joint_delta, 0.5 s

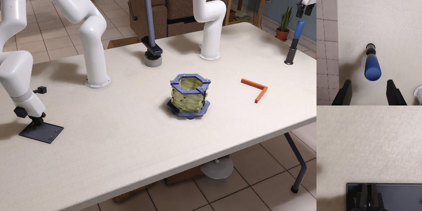R joints 57 -36 -110 134 -44 56 -159, 278 -641 791, -15 15 -98, 68 73 0, 6. L joints -5 -11 -48 115 -8 72 -44, 305 697 1045, 0 0 -100, 10 -99 0, 56. Camera 1307 -566 1572, -72 33 -62, 42 91 0

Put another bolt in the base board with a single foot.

R471516538500524518486494
